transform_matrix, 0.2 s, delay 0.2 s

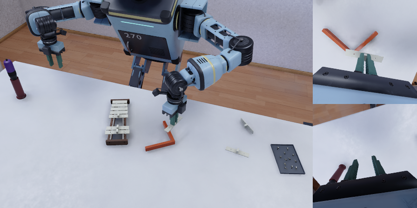R 421 -330 173, 0 0 -100, 0 100 0, 40. L 517 298 81, 0 0 -100, -95 31 0, 7. Base. Camera 1373 517 965, -70 -25 -67, -33 94 0
right matrix: -1.000 0.000 0.002 0.421 0.000 1.000 -0.005 -0.330 -0.002 -0.005 -1.000 0.173; gripper: 0.040
left matrix: -0.314 -0.950 -0.004 0.517 -0.950 0.314 -0.001 0.298 0.002 0.003 -1.000 0.081; gripper: 0.007
base: 0.000 0.000 0.000

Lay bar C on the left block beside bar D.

right matrix: -1.000 0.000 0.002 0.421 0.000 1.000 -0.004 -0.330 -0.002 -0.004 -1.000 0.173
left matrix: -0.603 -0.798 0.002 0.561 -0.798 0.603 -0.002 0.216 0.000 -0.003 -1.000 0.084; gripper: 0.000
